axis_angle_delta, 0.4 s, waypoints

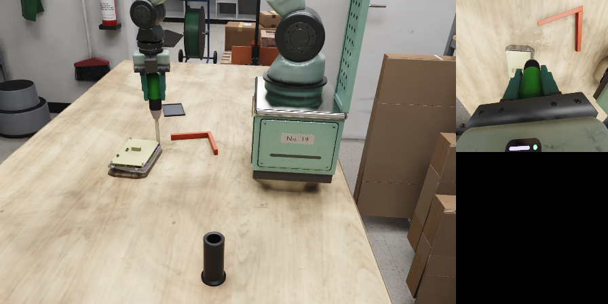R 381 -81 184, -1 0 -100, -98 -18 1, 36. Camera 110 936 563, 5 -88 -47, -100 -7 3

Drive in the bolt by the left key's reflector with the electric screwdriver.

position: -0.2 0.0 -1.1; rotation: 0.82 -0.58 0.01 0.8; gripper: 2.6
